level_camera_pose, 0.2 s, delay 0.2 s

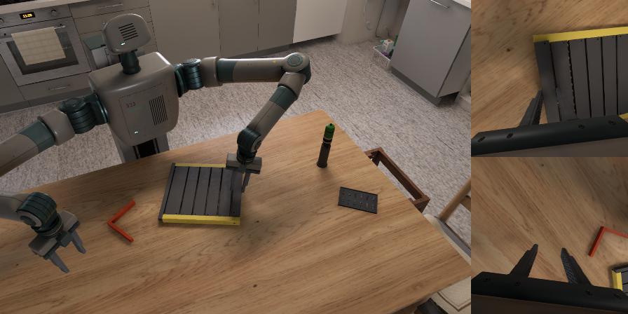R -520 972 531, 0 100 0, 44 0 90, 60. L -10 1069 889, -17 98 -2, -98 -17 6, 34. Base. Camera 1114, -1 71 71, 100 2 0
R370743383500600500544500590060 L497767472483598498402483506034 B500500500

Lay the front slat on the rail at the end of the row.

L497770472482598501402482505000
